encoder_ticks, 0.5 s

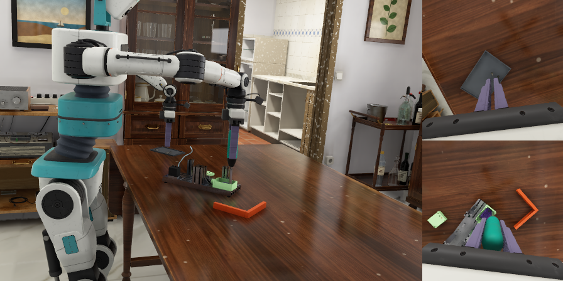R joints 91 10 -100 68 -86 81 -122, 534 -34 920, 1 0 -100, 0 -100 0, 37. L joints 63 95 -94 97 -92 59 7, 300 557 808, 0 0 -100, 7 -100 0, 8. Torso joints 398. Base. Camera 320 -1539 1292, 9 97 -21, 99 -8 7
3083,2157,906,2823,1071,2968,661,37,2762,3126,977,3156,1001,2719,2132,8,398,0,0,2048

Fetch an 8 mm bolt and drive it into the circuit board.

3080,2161,904,2828,1068,2961,663,0,2762,3125,977,3155,1001,2720,2131,9,398,0,0,2048
